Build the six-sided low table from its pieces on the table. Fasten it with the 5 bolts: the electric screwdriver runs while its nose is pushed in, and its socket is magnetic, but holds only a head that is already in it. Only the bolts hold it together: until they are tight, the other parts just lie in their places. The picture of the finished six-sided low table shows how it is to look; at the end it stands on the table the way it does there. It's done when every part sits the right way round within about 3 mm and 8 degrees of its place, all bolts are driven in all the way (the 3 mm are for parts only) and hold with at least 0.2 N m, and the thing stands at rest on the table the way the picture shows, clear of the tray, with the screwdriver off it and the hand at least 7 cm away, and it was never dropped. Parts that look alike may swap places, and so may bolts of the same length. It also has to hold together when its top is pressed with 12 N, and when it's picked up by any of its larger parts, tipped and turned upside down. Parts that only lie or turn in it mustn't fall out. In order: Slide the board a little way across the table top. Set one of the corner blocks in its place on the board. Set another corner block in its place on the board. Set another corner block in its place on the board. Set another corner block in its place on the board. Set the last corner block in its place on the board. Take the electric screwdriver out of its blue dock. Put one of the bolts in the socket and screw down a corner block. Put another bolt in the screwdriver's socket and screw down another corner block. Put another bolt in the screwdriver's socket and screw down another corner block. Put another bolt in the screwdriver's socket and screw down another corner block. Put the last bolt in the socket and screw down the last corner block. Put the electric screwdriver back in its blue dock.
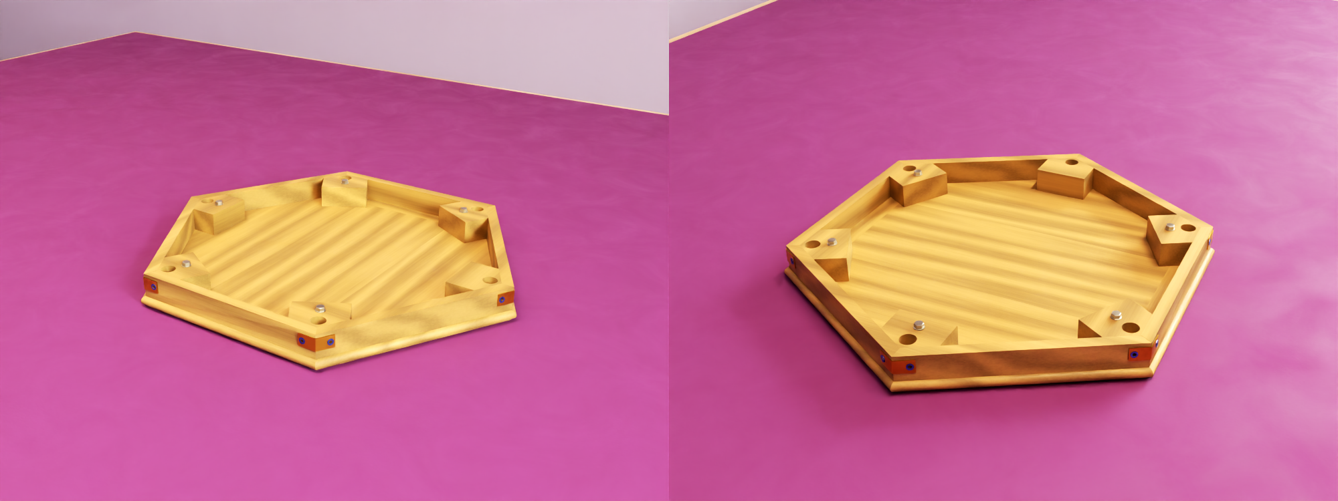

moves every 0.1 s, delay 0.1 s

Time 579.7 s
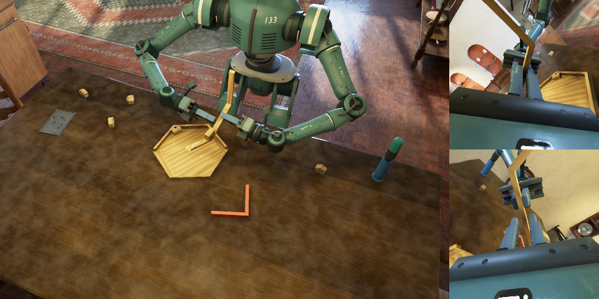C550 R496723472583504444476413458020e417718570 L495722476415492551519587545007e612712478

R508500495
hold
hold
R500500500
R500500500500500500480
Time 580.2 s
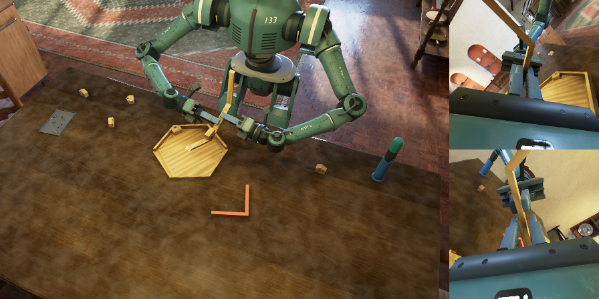C550 R500723469583504444475413458020e418718567 L495722476415492551519587545007e612712478

hold
R500500500
hold
hold
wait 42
L500501500500500500518
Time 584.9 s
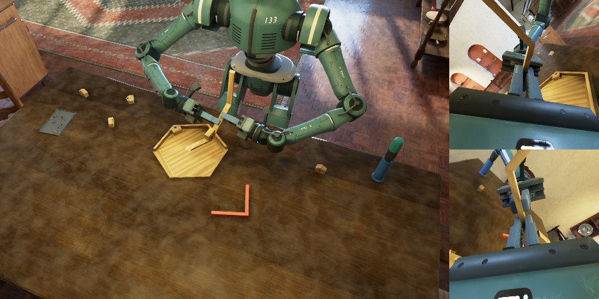C550 R500723469583504444475413458007e418718567 L495722476415492551519587545007e612712478

hold
L500500500
hold
hold
hold
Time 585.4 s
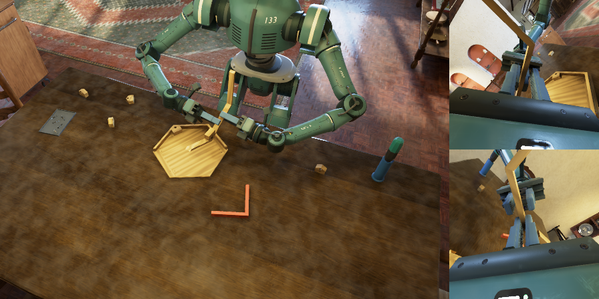C550 R500723469583504444476413458007e418718567 L495722476415492551519587545025e612712478

hold
L501500499e500505503
L503500498
L507501496e503506505
L512501493
L517502489
L522500486499500500500
